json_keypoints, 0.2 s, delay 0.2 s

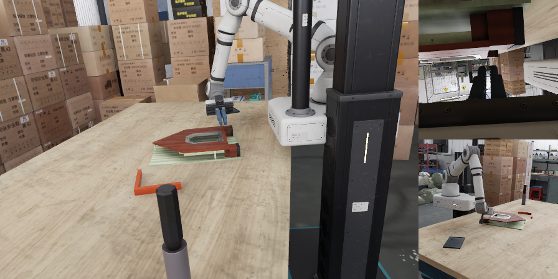R 144 392 76, -91 -12 -40, 13 -99 0, 6. Base. Camera -1004 390 427, 94 5 -34, 2 -100 -8
{"arm": {"points": [252.6, 406.1, 123.7, 141.9, 404.5, 75.5, 145.3, 378.7, 75.6]}, "base": [0.0, 0.0, 0.000]}

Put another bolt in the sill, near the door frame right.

{"arm": {"points": [226.7, 419.1, 118.9, 116.5, 416.5, 69.9, 119.7, 392.9, 69.9]}, "base": [-0.1, 0.0, 0.000]}
